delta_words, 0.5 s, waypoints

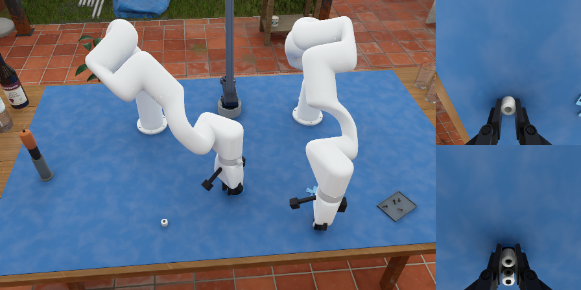R 38 1010 800, 0 100 1, -64 -1 77, 20. L 327 1017 666, 0 100 0, 11 0 99, 20. Camera 1045, 0 71 70, 100 0 0

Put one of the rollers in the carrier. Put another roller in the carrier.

R down 3 open 15 L right 0 close 19
